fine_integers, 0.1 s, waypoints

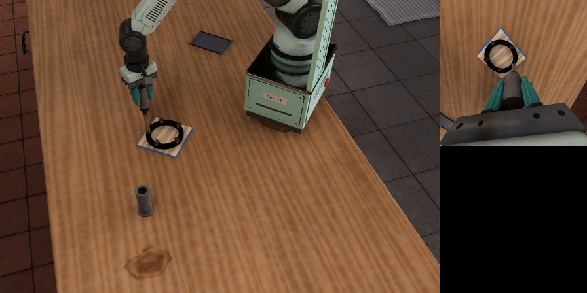R 353 310 935, 0 0 -100, 44 90 0, 34. Camera -339 1163 1928, 30 -59 -75, -89 -45 0
35314,30957,93451,-7108,-30588,20,3374

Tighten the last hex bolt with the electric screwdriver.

35317,30960,93651,-7138,-30611,-18,0
